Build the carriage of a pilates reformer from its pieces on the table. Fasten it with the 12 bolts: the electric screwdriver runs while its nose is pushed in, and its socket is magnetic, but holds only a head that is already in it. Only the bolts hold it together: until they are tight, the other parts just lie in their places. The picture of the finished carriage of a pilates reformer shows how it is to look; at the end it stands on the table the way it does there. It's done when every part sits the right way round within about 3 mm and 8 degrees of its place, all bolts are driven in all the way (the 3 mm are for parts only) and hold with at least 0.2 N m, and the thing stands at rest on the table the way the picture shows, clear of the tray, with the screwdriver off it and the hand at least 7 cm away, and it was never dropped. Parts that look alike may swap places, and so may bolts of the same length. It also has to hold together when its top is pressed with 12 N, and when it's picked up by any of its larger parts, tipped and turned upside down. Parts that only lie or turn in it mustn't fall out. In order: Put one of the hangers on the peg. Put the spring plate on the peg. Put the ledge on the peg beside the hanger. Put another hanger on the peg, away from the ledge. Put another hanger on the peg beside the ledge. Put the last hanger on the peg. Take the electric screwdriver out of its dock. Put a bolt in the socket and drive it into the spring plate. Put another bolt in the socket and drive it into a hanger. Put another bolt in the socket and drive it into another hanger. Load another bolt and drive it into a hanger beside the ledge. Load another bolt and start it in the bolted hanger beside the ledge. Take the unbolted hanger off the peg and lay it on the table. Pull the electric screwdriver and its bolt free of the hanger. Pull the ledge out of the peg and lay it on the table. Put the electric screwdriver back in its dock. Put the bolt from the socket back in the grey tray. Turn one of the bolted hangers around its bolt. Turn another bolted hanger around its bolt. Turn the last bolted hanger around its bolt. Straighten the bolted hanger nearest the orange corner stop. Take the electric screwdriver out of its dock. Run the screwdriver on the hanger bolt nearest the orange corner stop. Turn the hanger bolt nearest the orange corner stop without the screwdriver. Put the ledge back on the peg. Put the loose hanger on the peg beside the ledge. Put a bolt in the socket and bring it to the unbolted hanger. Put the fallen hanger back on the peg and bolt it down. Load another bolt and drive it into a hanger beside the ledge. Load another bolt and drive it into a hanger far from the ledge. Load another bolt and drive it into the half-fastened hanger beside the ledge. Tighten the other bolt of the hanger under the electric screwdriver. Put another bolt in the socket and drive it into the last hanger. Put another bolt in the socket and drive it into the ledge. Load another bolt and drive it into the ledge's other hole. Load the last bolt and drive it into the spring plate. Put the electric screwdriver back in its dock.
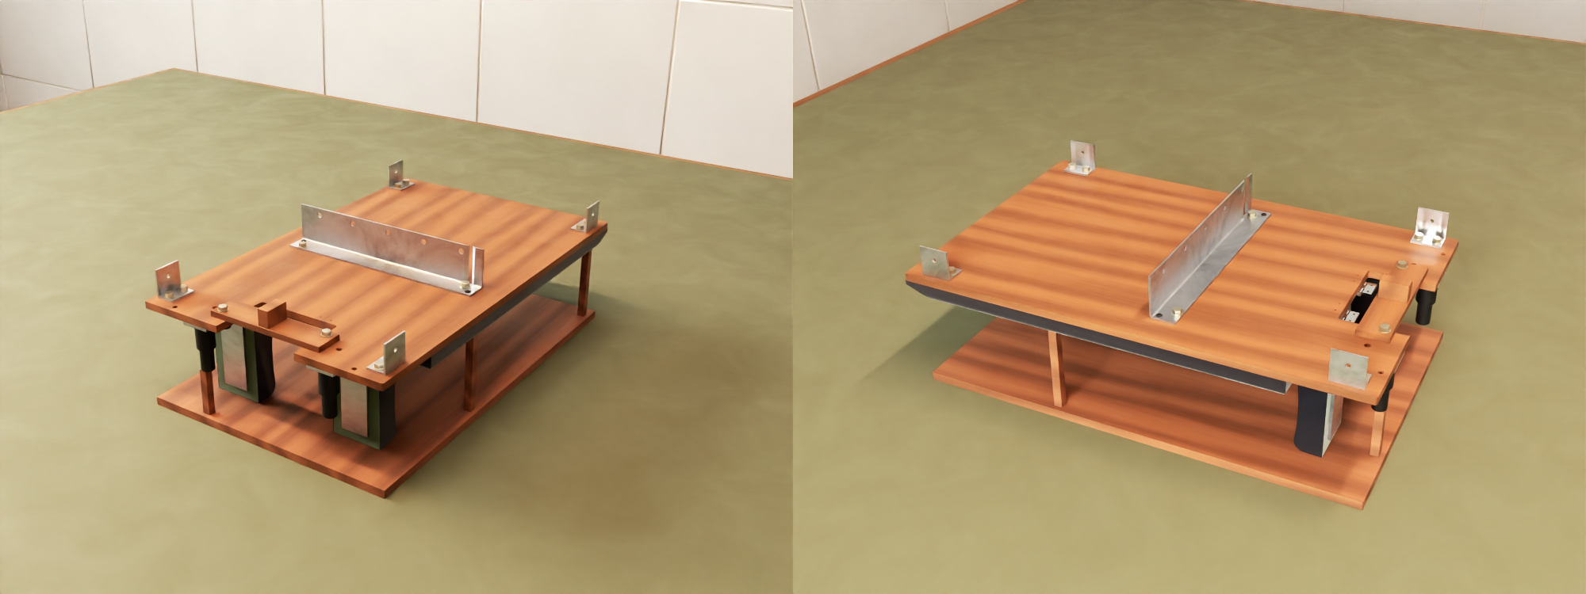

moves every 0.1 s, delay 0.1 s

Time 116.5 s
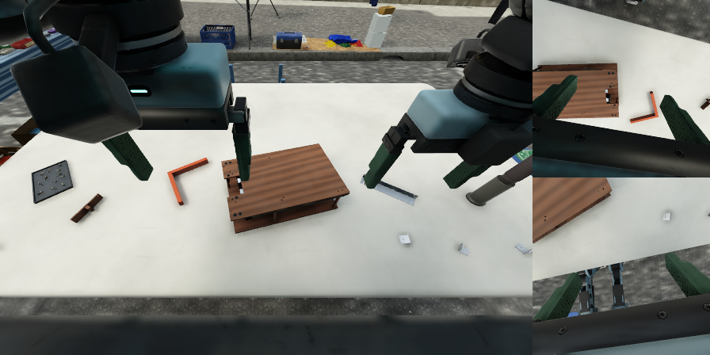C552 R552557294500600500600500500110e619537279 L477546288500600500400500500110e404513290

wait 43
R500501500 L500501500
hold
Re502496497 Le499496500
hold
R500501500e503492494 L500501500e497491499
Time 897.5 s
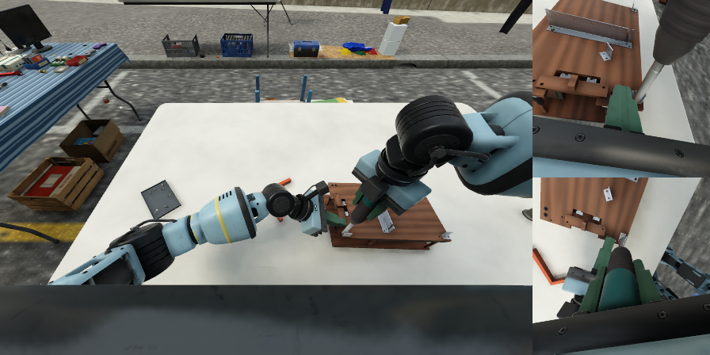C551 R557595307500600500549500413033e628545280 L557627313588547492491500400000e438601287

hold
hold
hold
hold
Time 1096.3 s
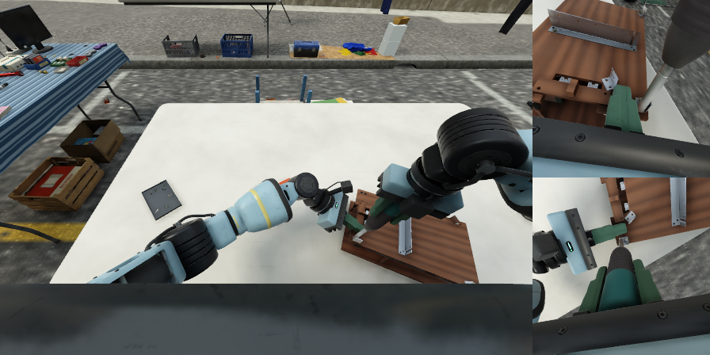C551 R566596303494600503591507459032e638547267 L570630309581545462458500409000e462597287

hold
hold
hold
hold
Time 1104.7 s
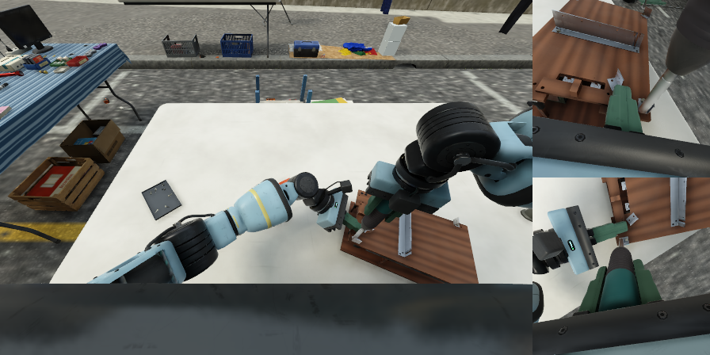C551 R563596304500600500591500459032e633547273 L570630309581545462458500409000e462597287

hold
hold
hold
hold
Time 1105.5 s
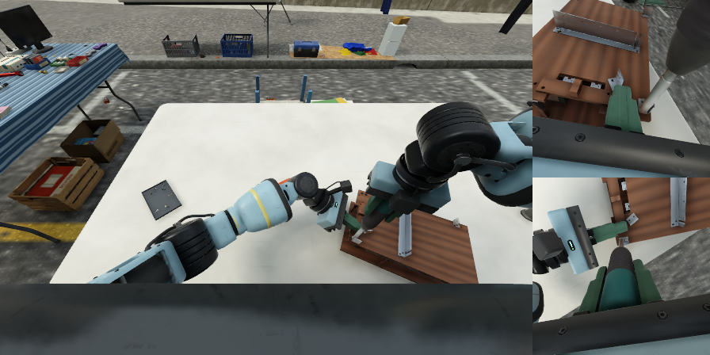C551 R563596304500600500591500459032e633547273 L570630309581545462458500409000e462597287

hold
hold
hold
hold
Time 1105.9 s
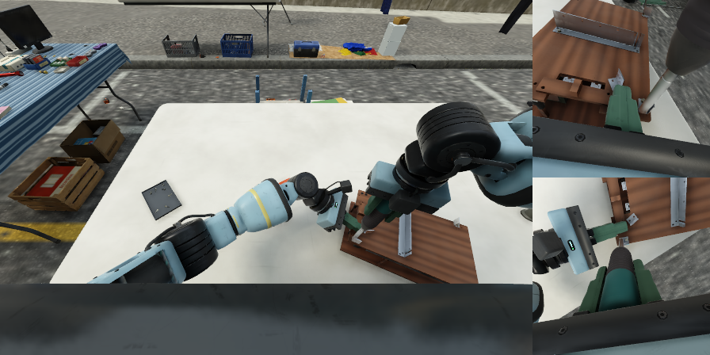C551 R563596304500600500591500459032e633547273 L570630309581545462458500409000e462597287

hold
hold
hold
hold
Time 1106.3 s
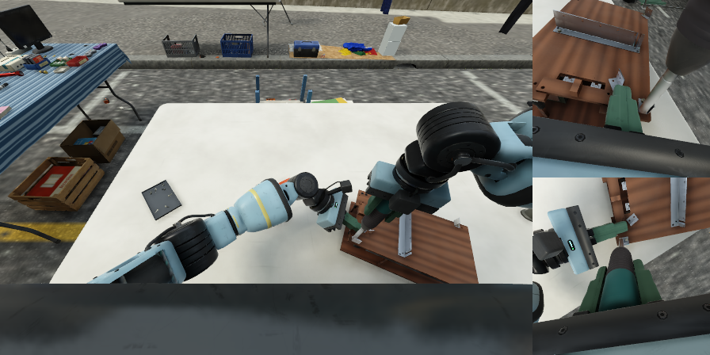C551 R563596304500600500591500459032e633547273 L570630309581545462458500409000e462597287

hold
hold
hold
hold
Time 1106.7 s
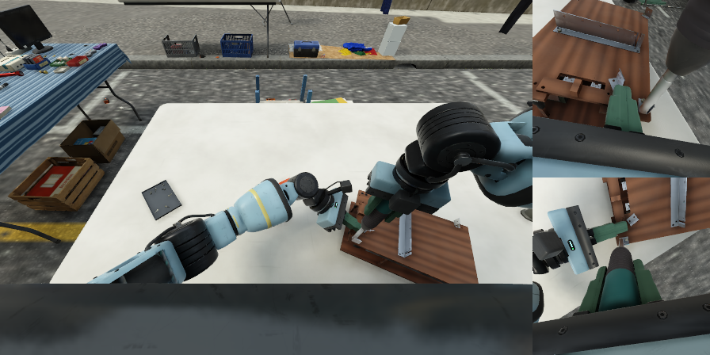C551 R563596304500600500591500459032e633547273 L570630309581545462458500409000e462597287

R498495502
R498496502 L499507499
R499498502 L499506499
R499499502 L499504499
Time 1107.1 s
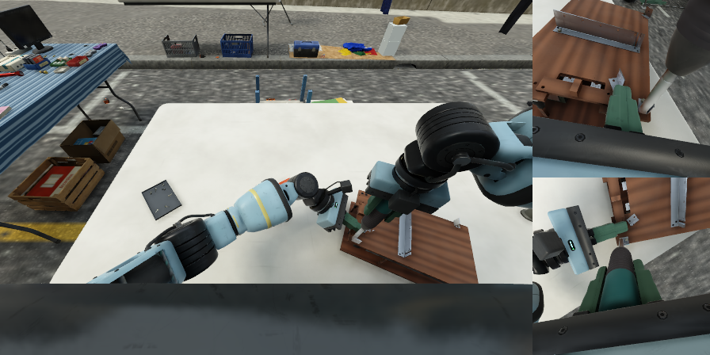C551 R563596304500600500591500459032e633547273 L570630309581546462458500409000e462597287

L499503499
R498500501 L499501500
L499499500
L500496500
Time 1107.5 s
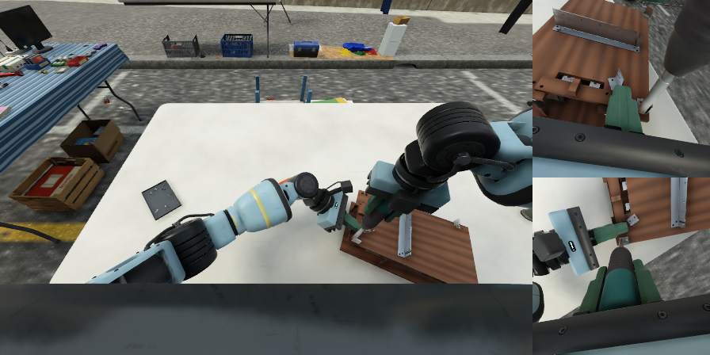C551 R563596304499600500591501459032e633547273 L569630309580546462458499409000e461597287

R499501501 L500494500
L499494500
hold
L500499501
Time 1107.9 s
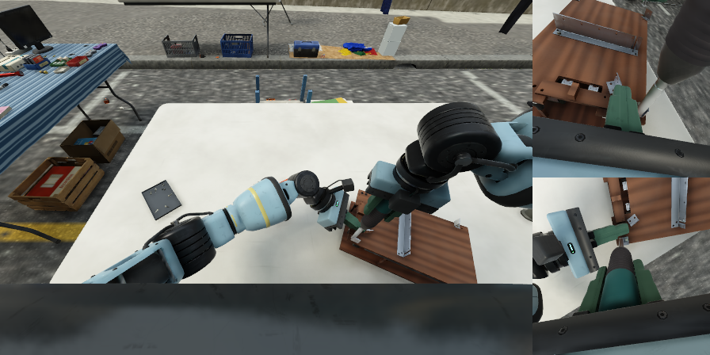C551 R563596305499600500591501459032e634547273 L569628309580547463458499409000e461596288

hold
L500499500
hold
hold
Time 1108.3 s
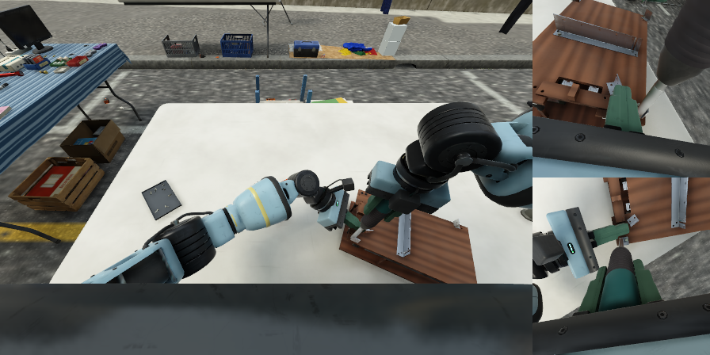C551 R563596304499600501591502459032e634547273 L569627309580547463458499409000e461596288

hold
hold
hold
hold
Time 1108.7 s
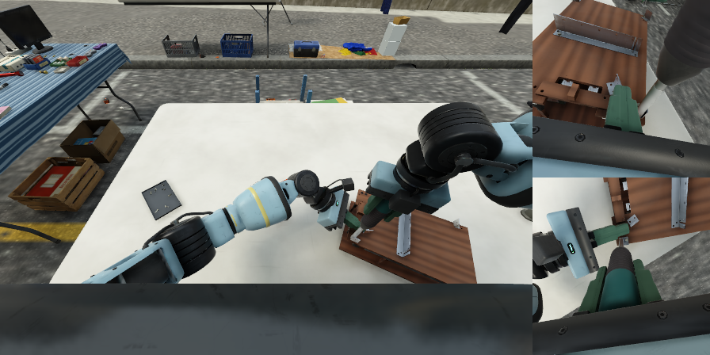C551 R563596305498600501591502459032e634547273 L569627309580547463458499409000e461596288

hold
hold
hold
hold
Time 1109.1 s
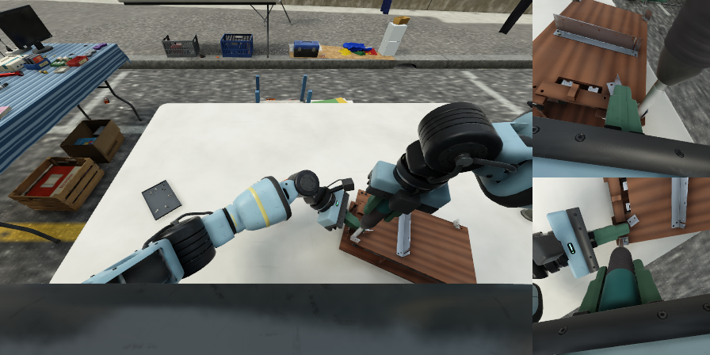C551 R563596304498600501591502459032e634547273 L569627309580547463458499409000e461596288

hold
hold
hold
hold
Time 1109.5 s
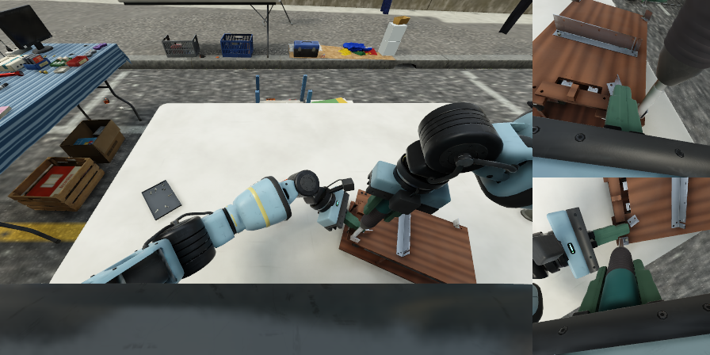C551 R563596305498600501591502459032e634547273 L569627309580547463458499409000e461596288

hold
hold
hold
hold
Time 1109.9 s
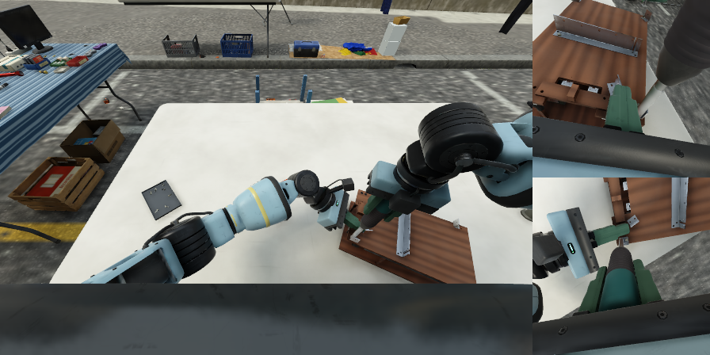C551 R563596304498600501591502459032e634547273 L569627309580547462458499409000e461596288

hold
hold
hold
hold
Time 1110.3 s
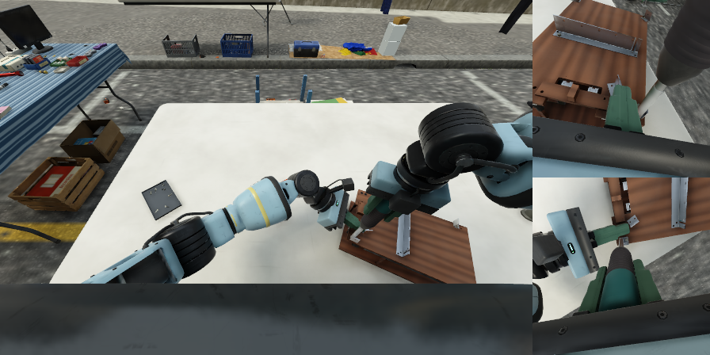C551 R563596304498600501591502459032e634547273 L569627309580547462458499409000e461596288

hold
hold
hold
hold
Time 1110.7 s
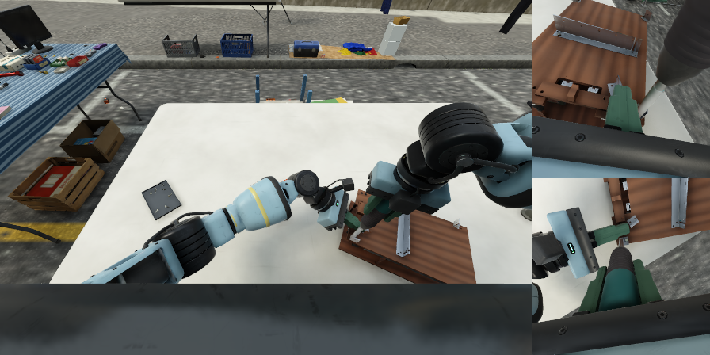C551 R563596305498600501591502459032e634547273 L569627309580547463458499409000e461596288

hold
hold
hold
hold
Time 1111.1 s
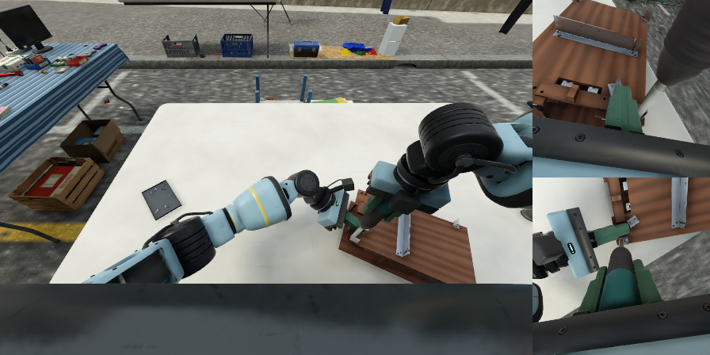C551 R563596304498600501591502459032e634547273 L569627309580547462458499409000e461596288

hold
hold
hold
hold
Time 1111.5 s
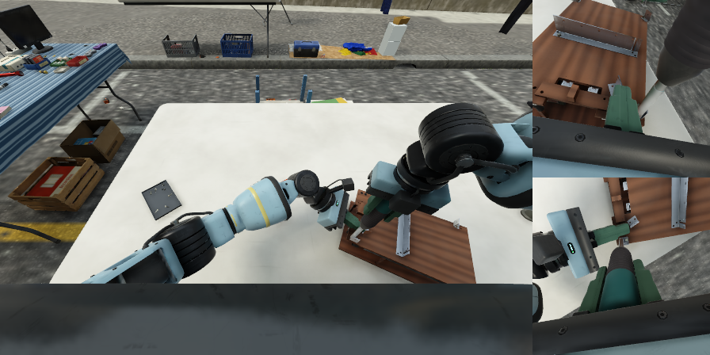C551 R563596305498600501591502459032e634547273 L569627309580547463458499409000e461596288

hold
hold
hold
hold
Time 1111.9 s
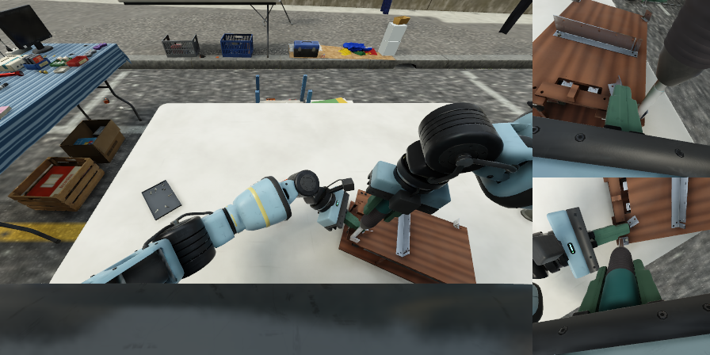C551 R563596304498600501591502459032e634547272 L569627309580547463458499409000e461596288

hold
hold
hold
hold
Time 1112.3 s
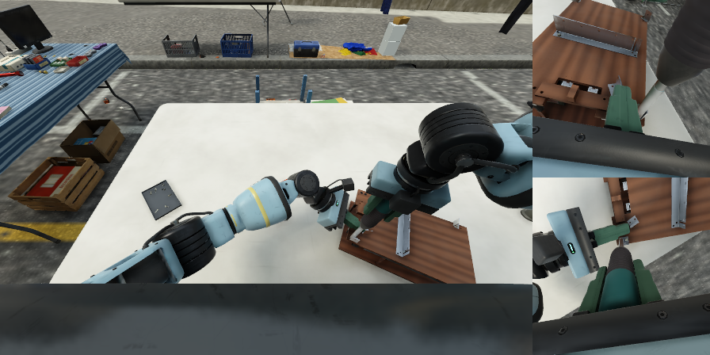C551 R563596304498600501591502459032e634547272 L569627309580547463458499409000e461596288

hold
hold
L500500501500500500516
R500499500 L497499504
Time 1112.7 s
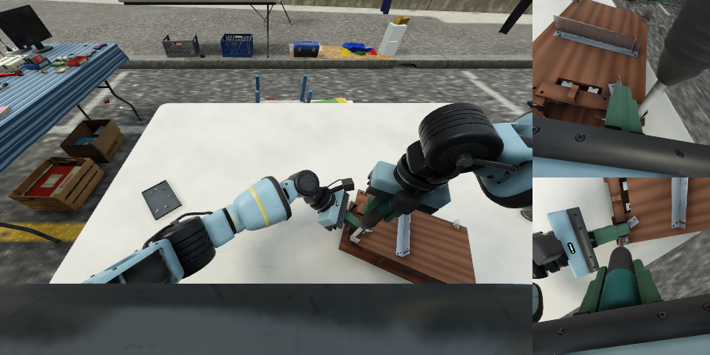C551 R563596304498600501591502459032e634547272 L569627309580547462458499409012e461596288

L494498506
R499498500 L493497508
L493497507e494497506
R500499500500500500500 L493498507
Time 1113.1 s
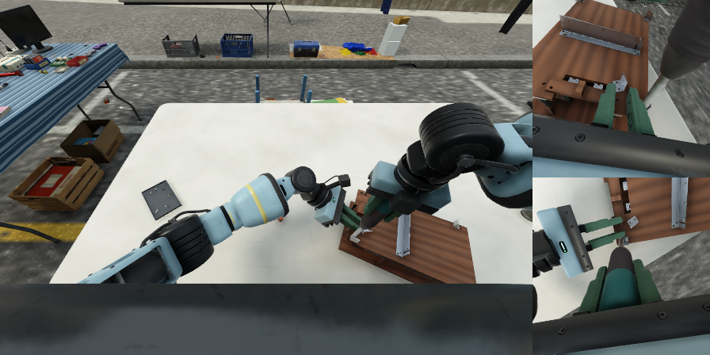C551 R563596304498600501591502459032e634547273 L566626312580547463458499409016e459595289

L493499507
R500499500
hold
hold
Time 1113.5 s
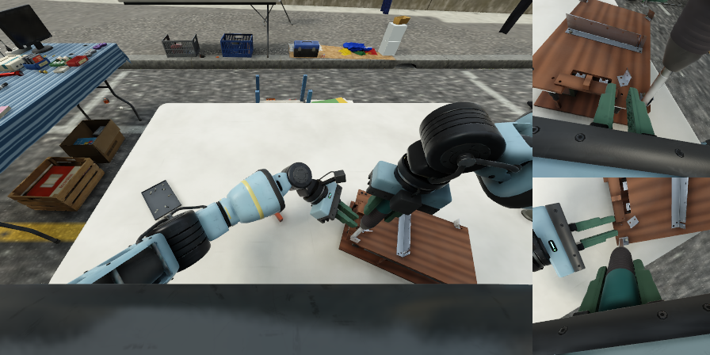C551 R563595304498600501591502459032e634547272 L565626314580547463458500409016e458594290

R500499500500500499500
hold
hold
R500499500500501499500
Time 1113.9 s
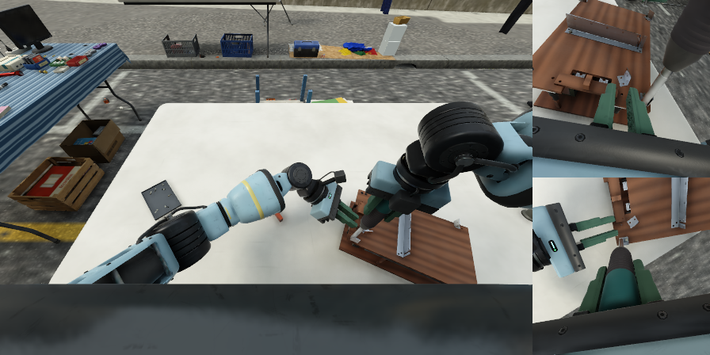C551 R563595304499600501591501459032e634547273 L565626314580547462458499409016e458594290

L500499500
R500499500500500498500
hold
hold
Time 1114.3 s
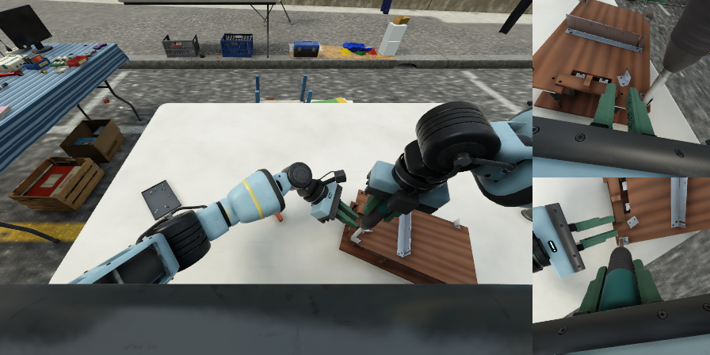C551 R562595304500600500591500459032e633547274 L565625314580547462458499409016e458594290

hold
hold
hold
hold
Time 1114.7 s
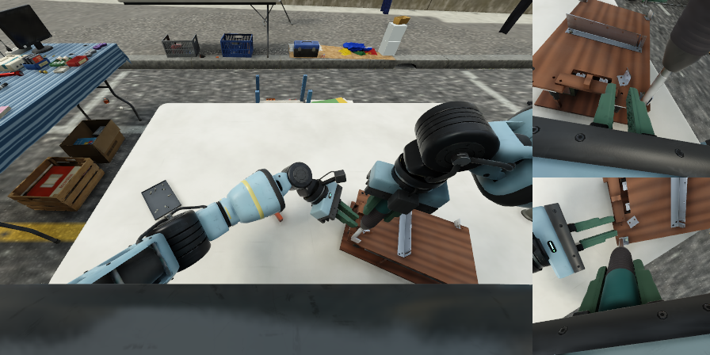C551 R563595304500600500591500459032e633547274 L565625314580547463458499409016e458594290

hold
hold
hold
hold
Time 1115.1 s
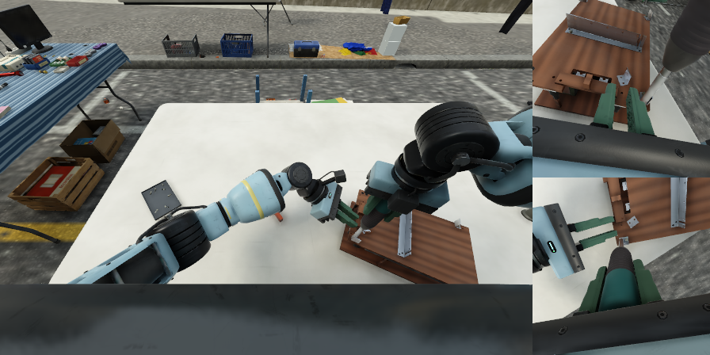C551 R563595304500600500591500459032e633547274 L565625314580547463458499409016e458594290

hold
hold
hold
hold
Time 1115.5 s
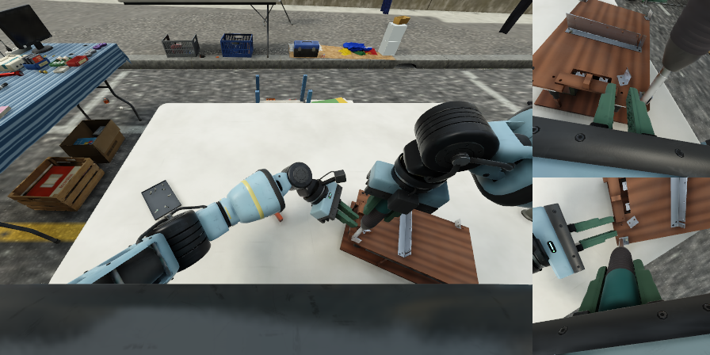C551 R563595304501600500591500459032e633547274 L565625314580547462458499409016e458594290

hold
hold
hold
hold
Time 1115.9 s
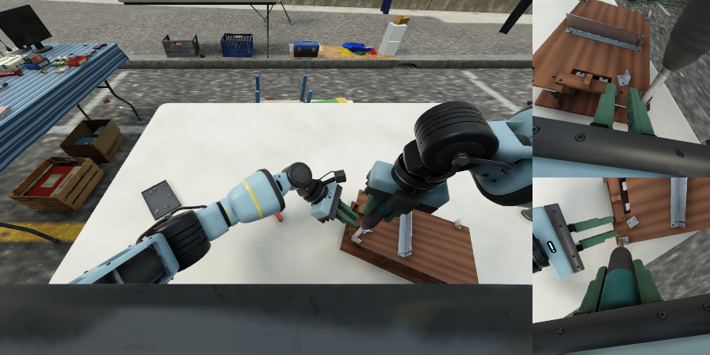C551 R563595304501600500591500459032e633547274 L565625314580547462458499409016e458594290

hold
hold
hold
hold
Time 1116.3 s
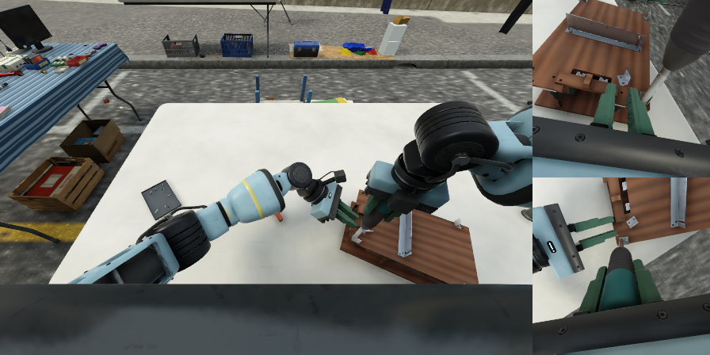C551 R563595304501600500591499459032e633547274 L565625314580547462458499409016e458594290

hold
hold
hold
hold
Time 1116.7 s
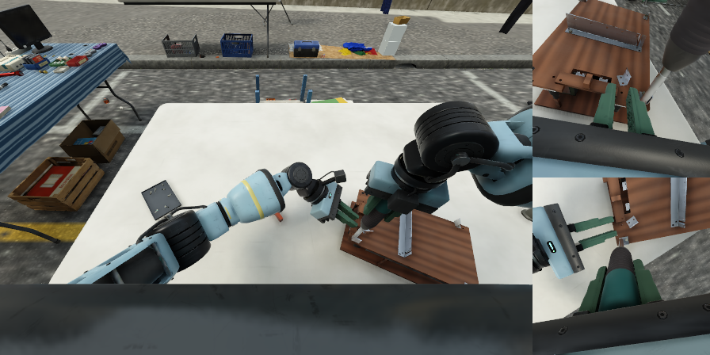C551 R563595304501600500591499459032e633547274 L565625314580547462458499409016e458594290

hold
hold
hold
hold
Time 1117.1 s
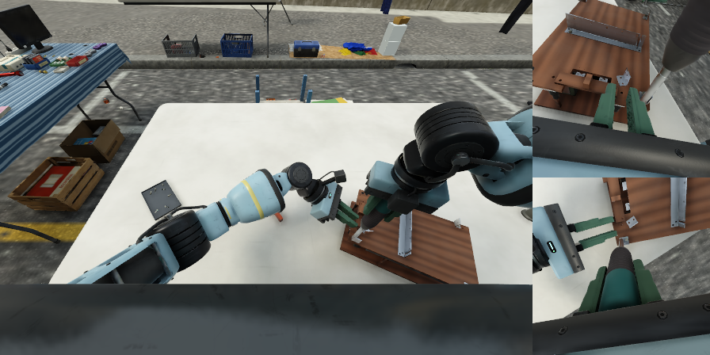C551 R563595304501600500591500459032e633547274 L565625314580547462458499409016e458594290

hold
hold
hold
hold
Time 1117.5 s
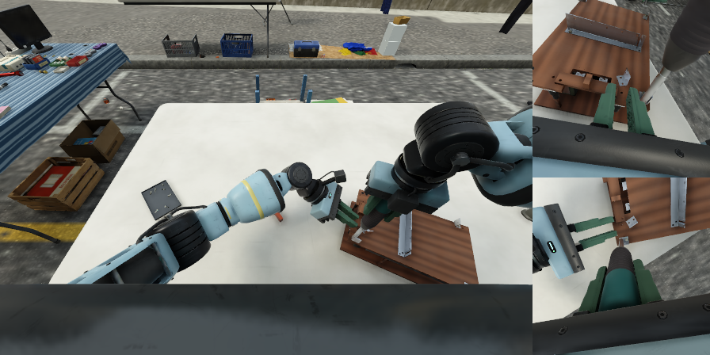C551 R563595304501600500591500459032e633547274 L565625314580547462458499409016e458594290

hold
hold
hold
hold
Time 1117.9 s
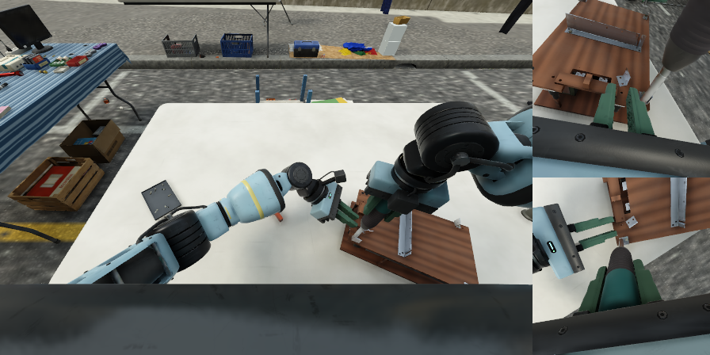C551 R563595304501600500591499459032e633547274 L565625314580547462458499409016e458594290

hold
hold
hold
hold
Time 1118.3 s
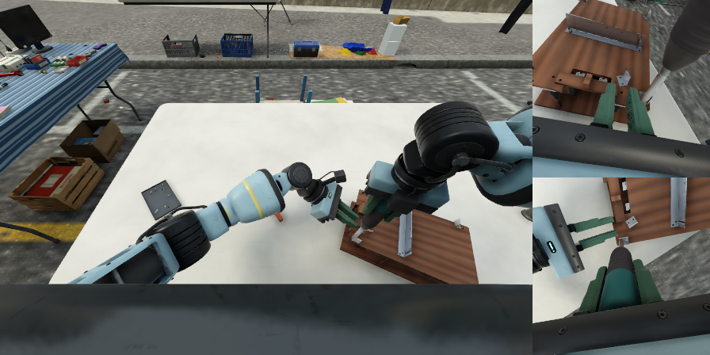C551 R563595304501600500591499459032e633547274 L565625314580547462458499409016e458594290

hold
hold
hold
hold
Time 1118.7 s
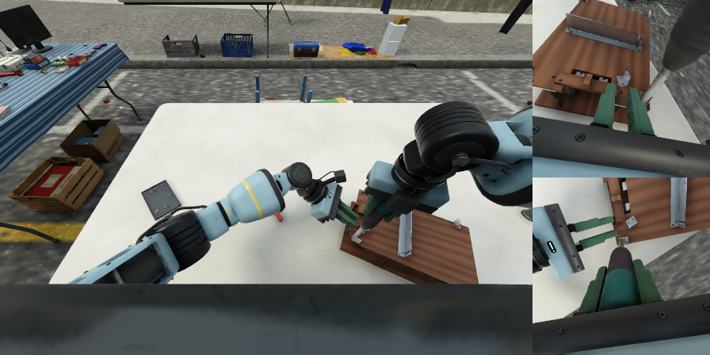C551 R563595304501600500591499459032e633547274 L565625314580547462458499409016e458594290

hold
hold
hold
hold
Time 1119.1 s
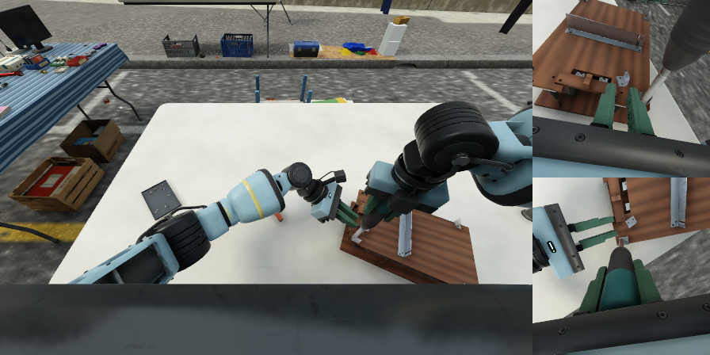C551 R563595304501600500591500459032e633547274 L565625314580547462458499409016e458594290

hold
hold
hold
hold
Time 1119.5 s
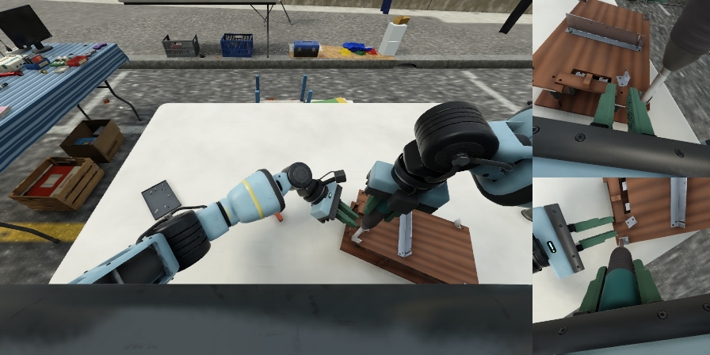C551 R563595304501600500591499459032e633547274 L565625314580547462458499409016e458594290

hold
hold
hold
hold
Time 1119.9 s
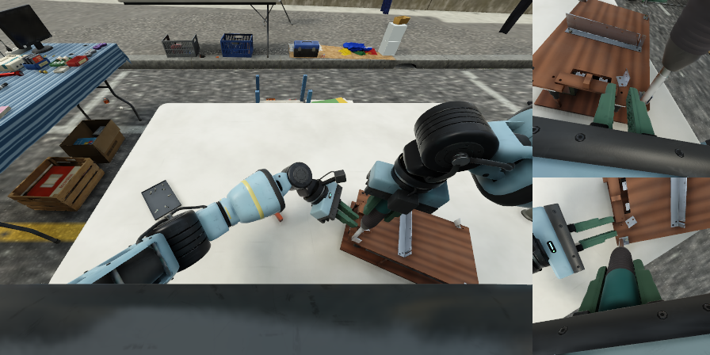C551 R563595304501600500591499459032e633547274 L565625314580547462458499409016e458594290

hold
hold
hold
hold
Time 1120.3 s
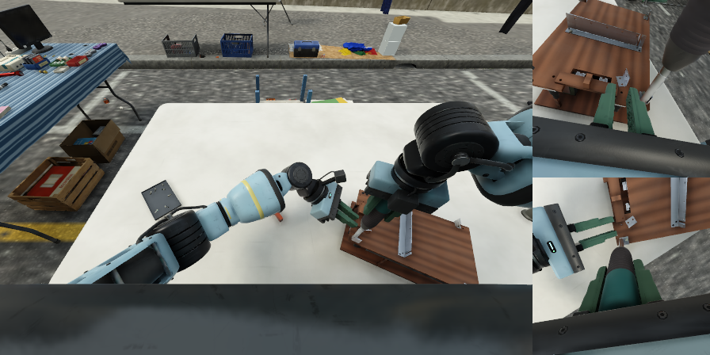C551 R563595304501600500591499459032e633547274 L565625314580547462458499409016e458594290

hold
hold
hold
hold
